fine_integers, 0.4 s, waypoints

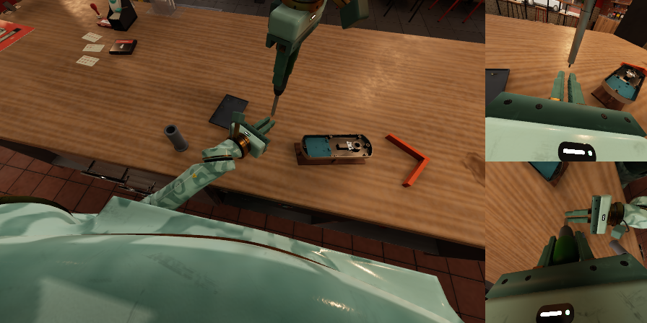R 508 0 237, 0 1 -100, -92 38 1, 35. L 498 6 75, 85 -49 -20, -50 -86 0, 9. Base. Camera 173 14 480, 40 9 -91, 23 -97 0
50779,-3,23692,-17438,26121,104,3480,49838,598,7545,21309,-5730,17348,903,0,0,0

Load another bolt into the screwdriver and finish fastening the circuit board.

49384,-7851,22690,-12452,28830,107,2483,49826,595,7558,21301,-5735,17354,952,1,-25,1
